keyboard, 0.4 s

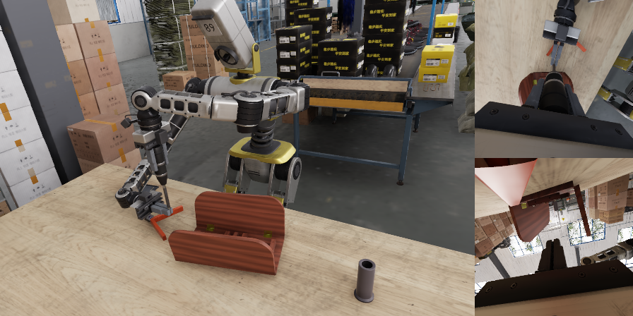R -292 603 891, 86 0 -52, 52 0 86, 2. L -283 423 888, 0 100 0, 51 0 86, 38. Base. Camera 1462, -4 43 90, 100 10 0

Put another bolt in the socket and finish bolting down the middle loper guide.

R> a2 r14 s1 z3 L> x38
